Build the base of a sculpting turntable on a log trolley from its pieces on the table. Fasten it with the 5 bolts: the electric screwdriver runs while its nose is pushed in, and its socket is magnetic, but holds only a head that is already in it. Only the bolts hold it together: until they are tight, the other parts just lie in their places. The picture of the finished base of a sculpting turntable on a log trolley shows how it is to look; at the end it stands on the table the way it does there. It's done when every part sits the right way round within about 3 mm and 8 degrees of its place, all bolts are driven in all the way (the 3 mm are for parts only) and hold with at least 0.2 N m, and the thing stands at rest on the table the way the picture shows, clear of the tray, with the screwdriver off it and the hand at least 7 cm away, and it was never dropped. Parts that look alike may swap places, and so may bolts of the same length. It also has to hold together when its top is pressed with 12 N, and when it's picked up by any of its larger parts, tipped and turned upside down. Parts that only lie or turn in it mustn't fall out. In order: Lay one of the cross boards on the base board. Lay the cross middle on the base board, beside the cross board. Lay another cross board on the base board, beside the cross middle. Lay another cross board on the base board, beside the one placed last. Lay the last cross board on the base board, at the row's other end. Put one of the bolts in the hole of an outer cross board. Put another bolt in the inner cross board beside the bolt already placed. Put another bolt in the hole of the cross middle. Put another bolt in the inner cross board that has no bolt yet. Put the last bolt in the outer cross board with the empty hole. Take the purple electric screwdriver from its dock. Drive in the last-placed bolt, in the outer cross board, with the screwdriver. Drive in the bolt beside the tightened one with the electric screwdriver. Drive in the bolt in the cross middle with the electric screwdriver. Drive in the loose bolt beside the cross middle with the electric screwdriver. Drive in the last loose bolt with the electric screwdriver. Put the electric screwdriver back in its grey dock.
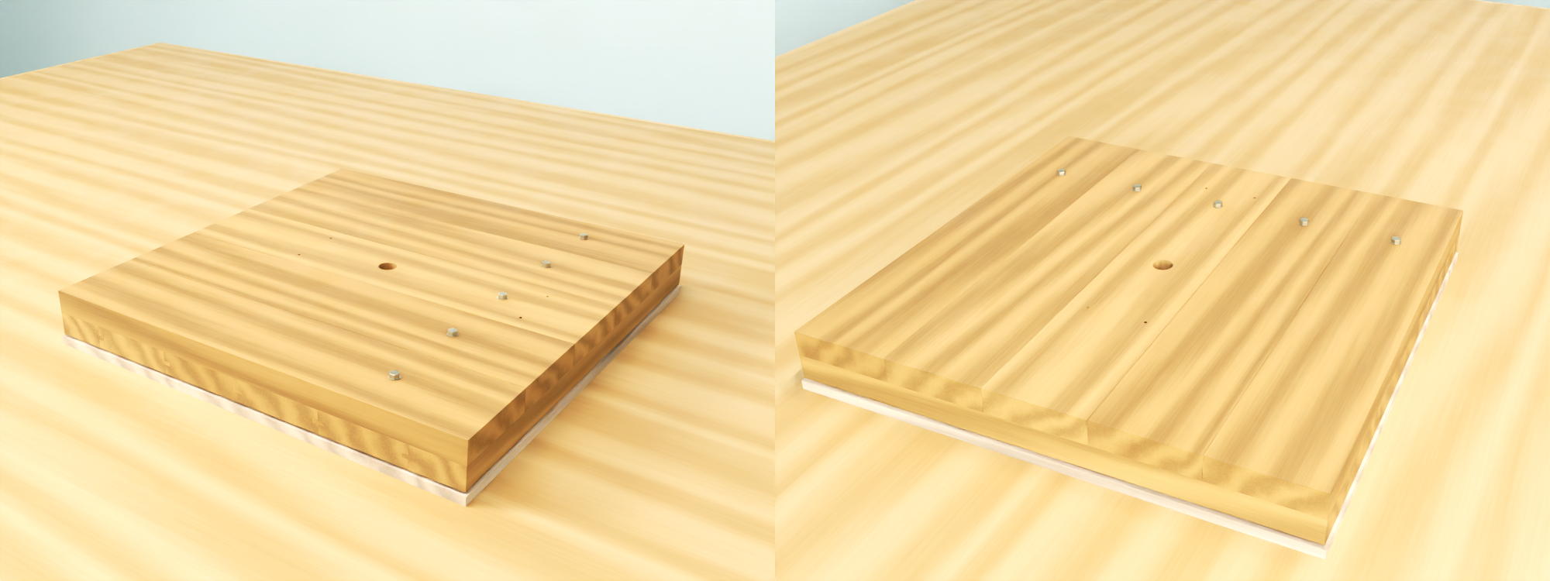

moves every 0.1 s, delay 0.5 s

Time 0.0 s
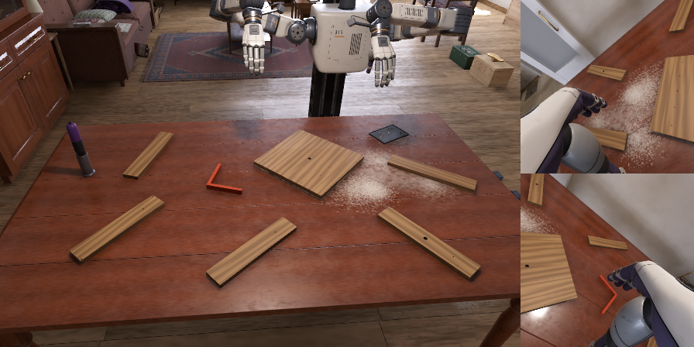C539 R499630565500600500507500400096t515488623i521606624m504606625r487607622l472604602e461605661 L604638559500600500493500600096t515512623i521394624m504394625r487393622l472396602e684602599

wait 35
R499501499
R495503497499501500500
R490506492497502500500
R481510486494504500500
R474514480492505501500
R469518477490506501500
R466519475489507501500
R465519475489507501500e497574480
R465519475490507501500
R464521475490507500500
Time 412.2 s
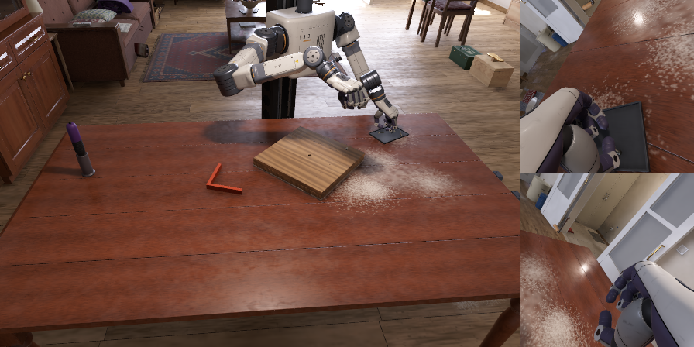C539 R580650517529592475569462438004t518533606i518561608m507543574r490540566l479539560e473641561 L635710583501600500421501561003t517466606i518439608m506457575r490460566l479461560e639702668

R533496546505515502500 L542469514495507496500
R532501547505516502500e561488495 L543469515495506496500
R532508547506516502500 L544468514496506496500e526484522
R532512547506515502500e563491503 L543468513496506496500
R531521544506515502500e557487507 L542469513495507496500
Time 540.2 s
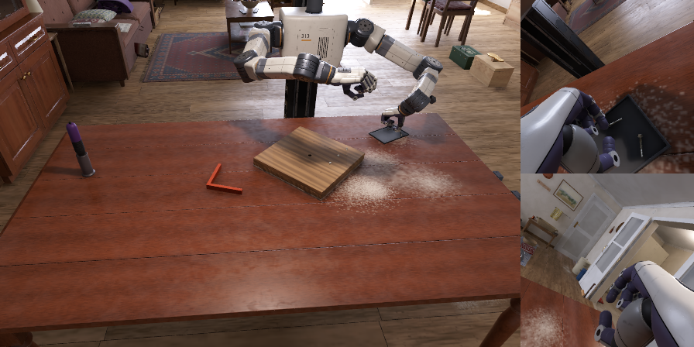C539 R586634514562578490577437487004t518533606i518561608m507544574r490540566l479539560e490636580 L645711588501600500538500408003t517466607i518439608m506457574r490459566l479461560e688663634

hold
hold
hold
hold
hold
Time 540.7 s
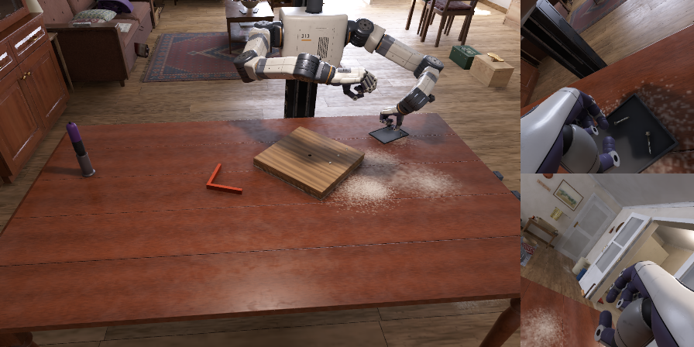C539 R586635514562578490577437487004t518533606i518561608m507544574r490540566l479539560e490636580 L643710587501600500539500408003t517466607i518440608m506456574r490459566l479461560e688661632

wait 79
L499499502500501500500
L497496506499503500500
L495495510499505500500e504491502
L494496513499506500500e506487502
L494500512500505500500
L496504508500503500500e503493500
L498505503
hold
hold
hold
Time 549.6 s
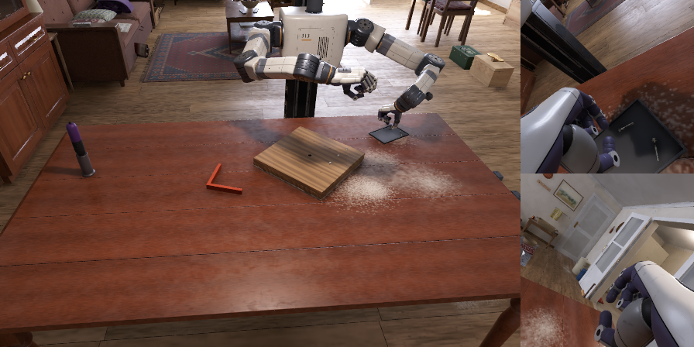C539 R586635514562578490577437487004t518533606i518561608m507544574r490540566l479539560e490636580 L642709591501600499534499406003t517466607i518440608m506456574r490459566l479461560e689659633

hold
hold
hold
hold
hold
hold
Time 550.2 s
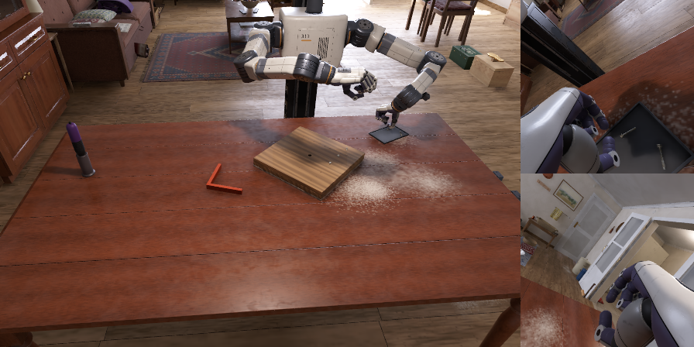C539 R586635514562578490577437487004t518533606i518561608m507544574r490540566l479539560e490637580 L641710593501600499531499405003t517466607i518440608m506456574r490459566l479461560e690657633

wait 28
L501502501
L504505502
L507510503501499500500
L509514503
L508515503500499500500
L505513502
L502509501
L500505500
L500505500
hold
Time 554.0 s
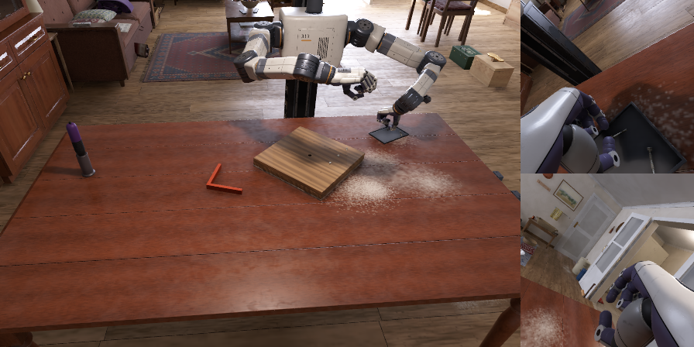C539 R586635514562578490577437487004t518533606i518561608m507544574r490540566l479539560e490637580 L643714594501600500532500405003t517466607i518440608m506456574r490459566l479461560e691658634

hold
hold
Li499498502
hold
Li499498503
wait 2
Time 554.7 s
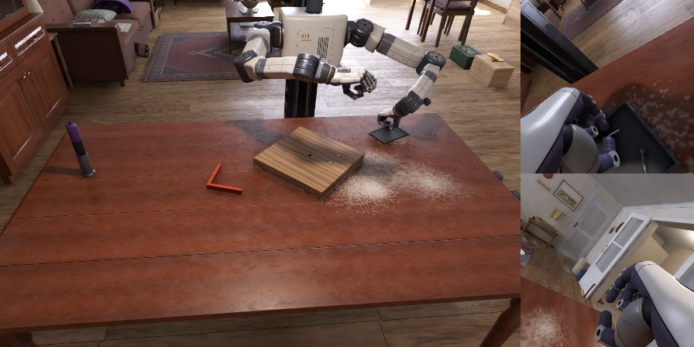C539 R586635514562578490577437487004t518533606i518561608m507544574r490540566l479539560e490637580 L644717594501600500532500405002t517466607i518441606m506456574r490459566l479461560e691658636

hold
L500504500i499497503
L500503500i500499502
Lt500497499i500502500m500500499r500500499l500500499
Lt501494497i501504498m500500497r500500497l500500497
L500502499t501494497i501505498m500500497
Lm500500497r500500497l501500497
L501501497m500500497r500500497l501499498
L502502495t499504503i499497503m500500502r500500502l500500502
L503502493i499496503m500501504r500500505
L503502493
L502503493i499496504m500500502r500500502l500500502
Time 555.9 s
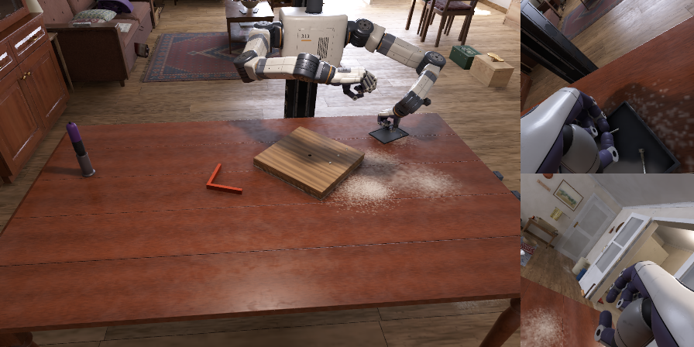C539 R586635514562578490577437487004t518533606i518561608m507544574r490540566l479539560e490637580 L644717594501600500532500405000t518460604i519445605m506456571r490459563l479461557e691658636

L502503493t500501500
L502503493
L502503493
Li498497504
L501503497
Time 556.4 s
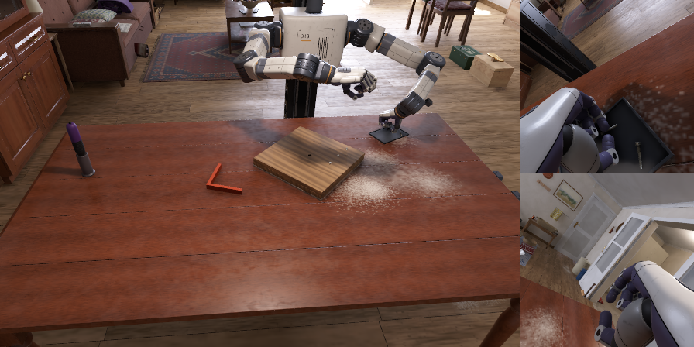C539 R586634514562578490577437487004t518533606i518561608m507544574r490540566l479539560e490637580 L645717592501600500532499405000t517464606i519443606m507457573r490460566l479461558e691659634

hold
Li499497504
Le494519505
hold
Li499498503
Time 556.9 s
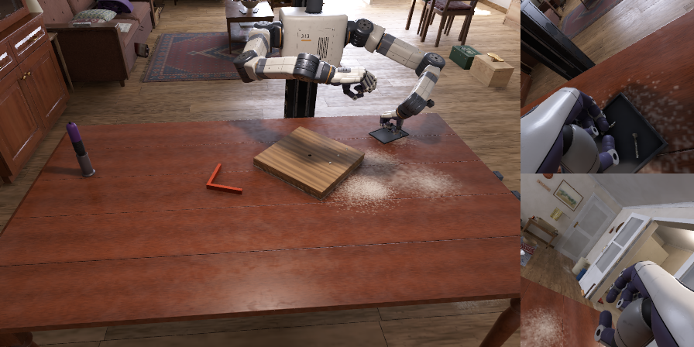C539 R586634514562578490577437487004t518533606i518561608m507544574r490540566l479539560e490637580 L646716590501600500532499405000t517464606i518442607m507457574r490460566l479461560e690659633

hold
hold
hold
Li499497503
hold
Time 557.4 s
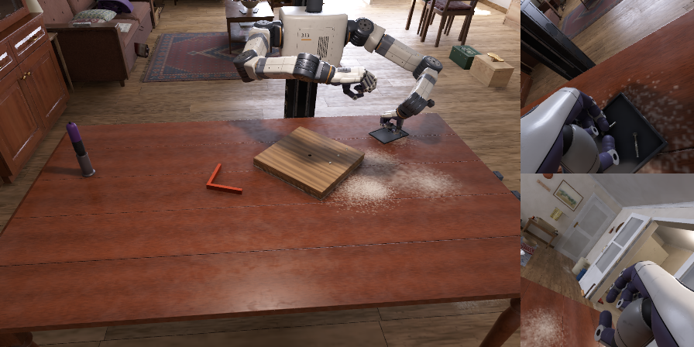C539 R586634514562578490577437487004t518533606i518561608m507544574r490540566l479539560e490636580 L646716589500600500532499405000t517464606i518442608m507457574r490460566l479461560e688663634

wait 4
L500504500t500501500i499496503
L500502500
L500501500500498500500t500502500i498494502e503494499
L499499500500495500500t500501500
L499498502500491500500e506490504
L499499503500487500500i499498500
L499501504500485501500i500503498e508491510
L498503504500485501500i501504498
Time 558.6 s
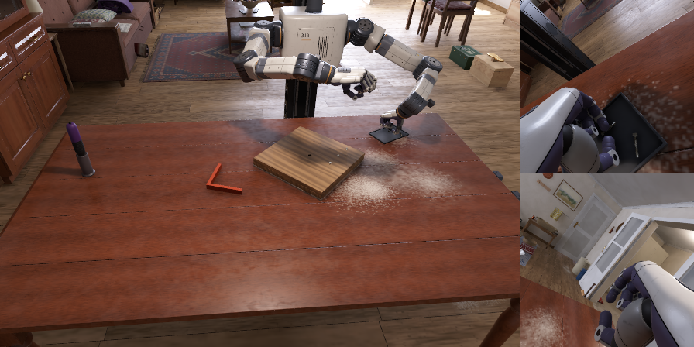C539 R586635514562578490577437487004t518533606i518561608m507544574r490540566l479539560e490636580 L646716589501600500533499405001t517465606i518441608m507457574r490460566l479461560e688663634

L499503503500489500500
L499504501500494500500
L499504500
hold
L500504500
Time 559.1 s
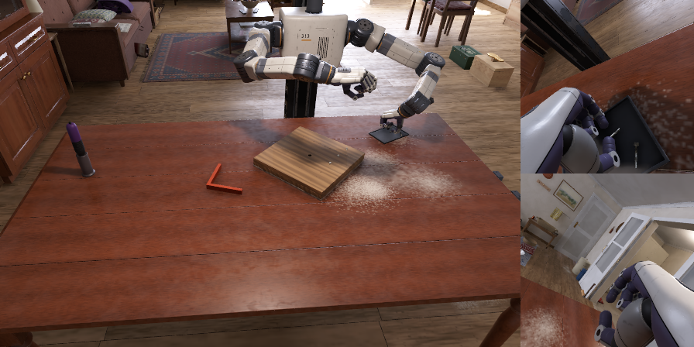C539 R586635514562578490577437487004t518533606i518561608m507544574r490540566l479539560e490636580 L645716591501600500549500413004t517466606i518438609m507457574r490460566l479461560e691660636

hold
hold
hold
Li499499501
hold
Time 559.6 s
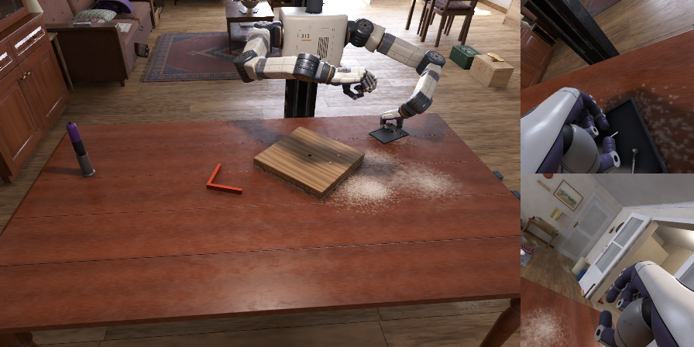C539 R586634514562578490577437487004t518533606i518561608m507544574r490540566l479539560e490637580 L645717591500600500556500417003t517466606i518440607m507457574r490460566l479461560e692659638

hold
hold
hold
hold
L500502499
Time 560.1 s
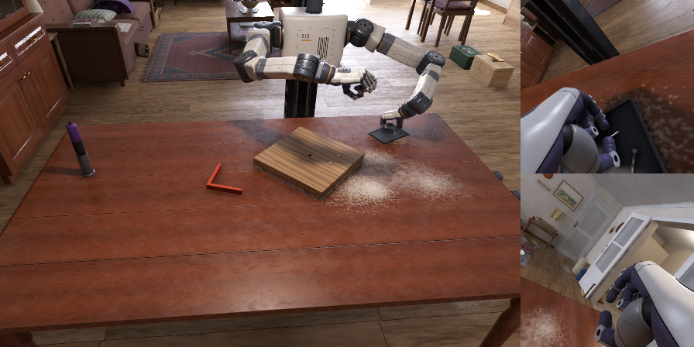C539 R586634514562578490577437487004t518533606i518561608m507544574r490540566l479539560e490637580 L645717591500600500556500417002t517466606i518440607m507457574r490460566l479461560e692659638

Li500500501
Lt500497499i500503499m500500499r500500498l500500499
Lt501495497i501505497m500500497r500500497l500500497
L499501500t501494497i501505497m500500497r500500497l501500497
Lt500497499i500502499m500500497r500500497
Lt500498500i500502500m500500497r500500497l501499498
L500501500t500498500i500502500m500500497r500500497l500500498
Lt500497499i500503499m500500497r500500497l500500498
Lt500497499i500503500m500500497r500500497l500500498
Lt500498500i500502500m500500497l500499498
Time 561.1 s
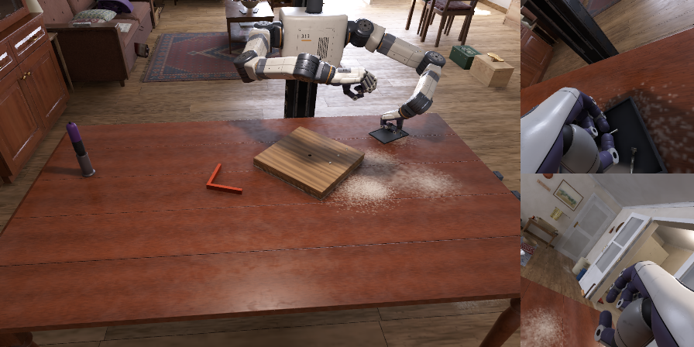C539 R586635514562578490577437487004t518533606i518561608m507544574r490540566l479539560e490637580 L645717591500600500556500417000t518461604i519444605m507457571r490460564l479461557e692659638

Lt500500501i500501500m500499498r500499498l500499498
Li500500501
Lt500499500i500501500m500499501r500499500l500500501
Lr500499501
Lt500498499i500502499m500500502
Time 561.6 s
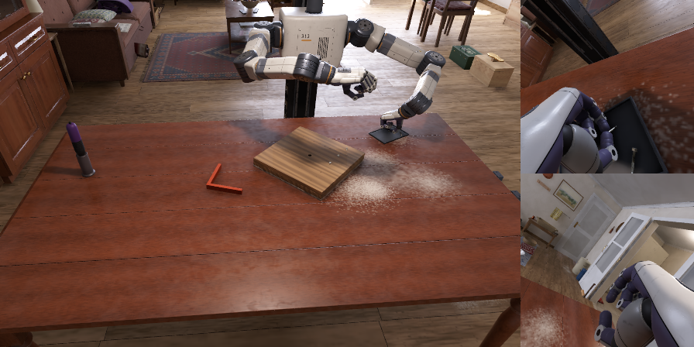C539 R586635514562578490577437487004t518533606i518561608m507544574r490540566l479539560e490637580 L645717591501600500556500417000t518460604i519446606m507457567r490460559l479460554e692659638

Lr500500501
hold
hold
hold
hold
